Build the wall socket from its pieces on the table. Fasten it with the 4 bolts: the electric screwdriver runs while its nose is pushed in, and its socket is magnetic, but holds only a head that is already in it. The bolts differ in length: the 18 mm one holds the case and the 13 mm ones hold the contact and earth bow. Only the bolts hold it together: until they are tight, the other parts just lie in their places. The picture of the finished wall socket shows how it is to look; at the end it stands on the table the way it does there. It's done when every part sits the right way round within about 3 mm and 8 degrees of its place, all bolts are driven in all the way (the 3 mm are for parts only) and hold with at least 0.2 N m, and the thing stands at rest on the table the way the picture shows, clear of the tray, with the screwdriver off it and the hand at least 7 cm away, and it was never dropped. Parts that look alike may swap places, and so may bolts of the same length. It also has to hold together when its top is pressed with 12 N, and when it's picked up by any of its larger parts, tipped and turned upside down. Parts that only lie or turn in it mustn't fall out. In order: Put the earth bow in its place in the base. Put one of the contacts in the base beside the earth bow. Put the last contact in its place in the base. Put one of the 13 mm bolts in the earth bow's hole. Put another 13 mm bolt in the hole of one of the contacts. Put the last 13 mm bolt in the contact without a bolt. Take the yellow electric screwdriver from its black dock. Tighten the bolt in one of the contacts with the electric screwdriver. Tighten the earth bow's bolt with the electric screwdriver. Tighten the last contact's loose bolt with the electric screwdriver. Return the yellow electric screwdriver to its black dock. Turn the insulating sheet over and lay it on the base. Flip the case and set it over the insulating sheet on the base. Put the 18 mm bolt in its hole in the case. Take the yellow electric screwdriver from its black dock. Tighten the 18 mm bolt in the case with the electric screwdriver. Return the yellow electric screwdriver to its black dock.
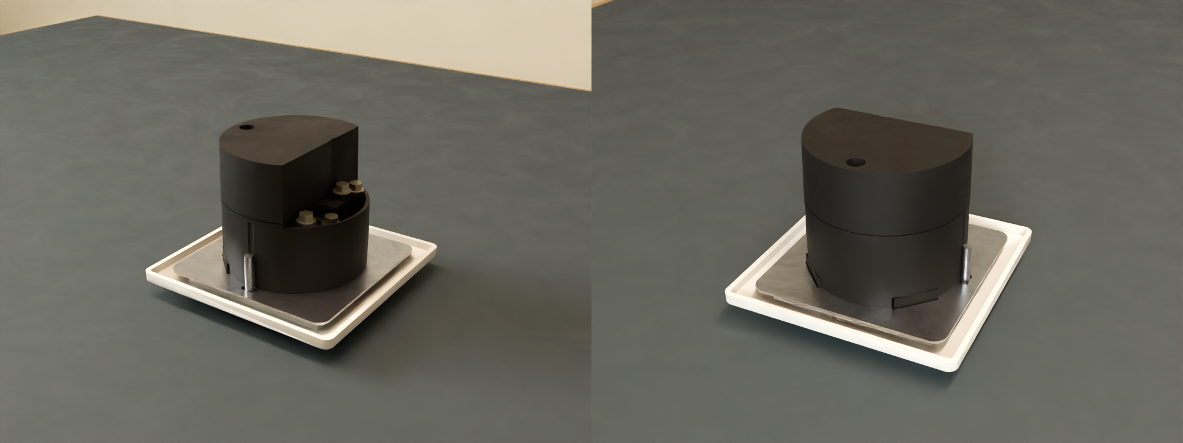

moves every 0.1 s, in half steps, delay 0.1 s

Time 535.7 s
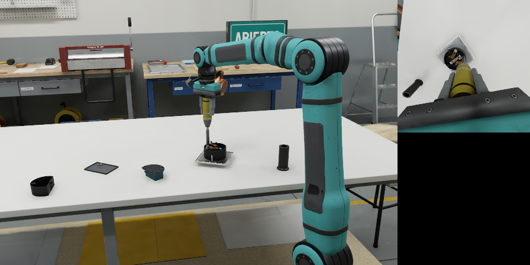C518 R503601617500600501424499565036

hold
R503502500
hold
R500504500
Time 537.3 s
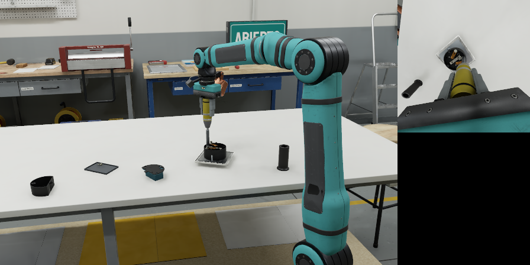C518 R503602617500600501424500565036

hold
R502504499
hold
R503504497
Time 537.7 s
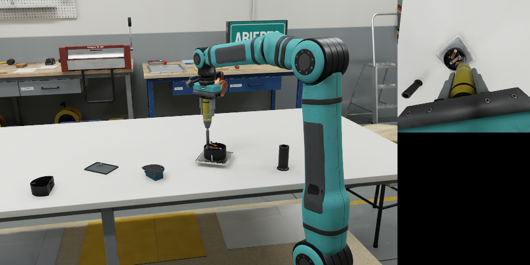C518 R503603617500600501424500565036

hold
hold
hold
R503504497
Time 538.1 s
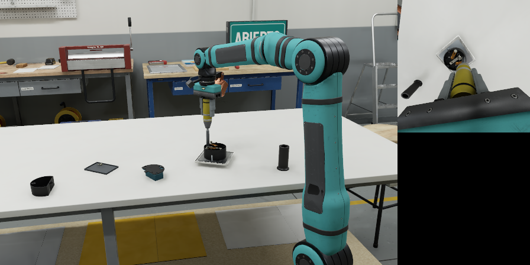C518 R503603617500600501424499565036

hold
R503504497
hold
hold
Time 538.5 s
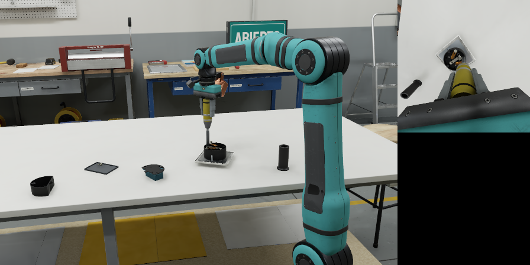C518 R503603617500600501424499564037

R503504497
R500504497
hold
R500504497
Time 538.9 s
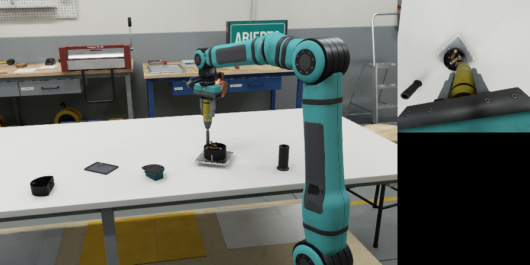C518 R503603617500600501424499565037

hold
R502506499
hold
hold
